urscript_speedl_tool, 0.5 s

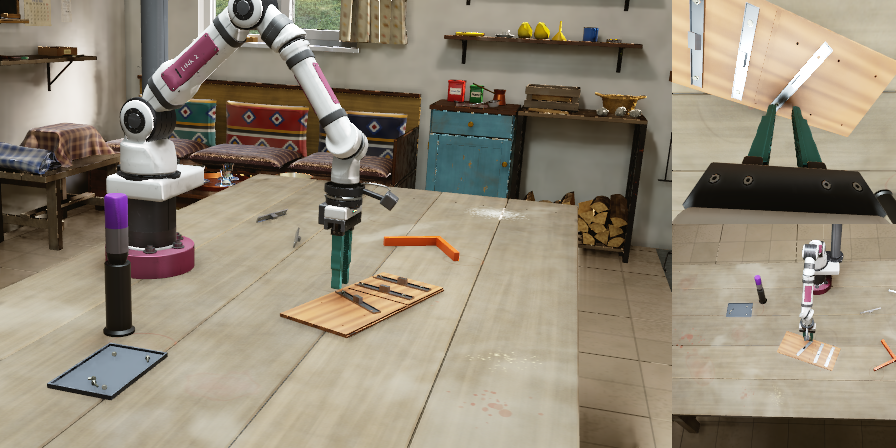R 26 442 1341, 0 100 1, -38 1 -92, 23. Camera 1242, 1 25 97, 100 -4 0

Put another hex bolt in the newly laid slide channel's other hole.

speedl(in_tool([-0.036, 0.202, -0.040, 0.00, -0.06, 0.39]), a=5)
rq_move(183)
